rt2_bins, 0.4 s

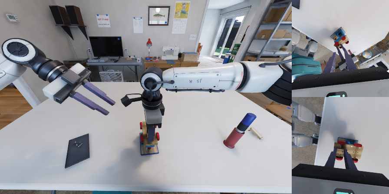R 426 -18 124, 0 0 -100, 99 11 0, 29. L 441 139 265, -1 -71 -70, 90 -32 31, 33. Base. Camera 159 0 492, 84 0 -54, 0 -100 0

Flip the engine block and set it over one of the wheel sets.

0 128 128 124 128 128 128 216 128 128 128 128 128 128 189 128 128 128
